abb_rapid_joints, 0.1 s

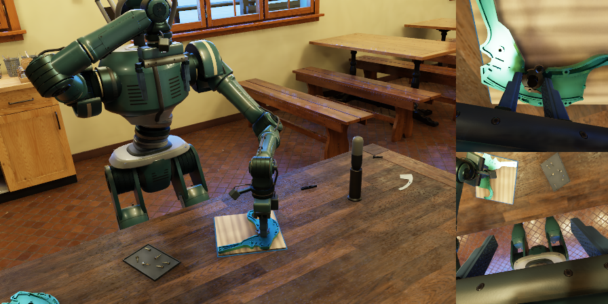R joints 109 20 -69 101 -65 112 -91, 349 -45 470, 0 0 -100, 0 -100 0, 110. L joints 43 24 -54 78 47 -90 -87, 492 154 28, 0 -1 -100, -80 61 0, 31. Torso joints 436. Base. Camera 1375 -409 740, -81 43 -39, 49 87 -7
T_ROB_R: MoveAbsJ [109.3,20.2,-68.7,101.1,-65.1,112.4,-90.6], vmax, fine, tool0;
T_ROB_R: g_MoveTo 110.0;
T_ROB_L: MoveAbsJ [42.6,24.0,-54.5,78.4,47.3,-90.3,-86.9], vmax, fine, tool0;
T_ROB_L: g_MoveTo 30.5;
Set_torso [436.4];
Set_base [0.0,0.0,0.0];

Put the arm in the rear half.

T_ROB_L: MoveAbsJ [42.6,23.8,-54.6,77.8,47.2,-90.1,-87.0], vmax, fine, tool0;
T_ROB_L: g_MoveTo 0.4;
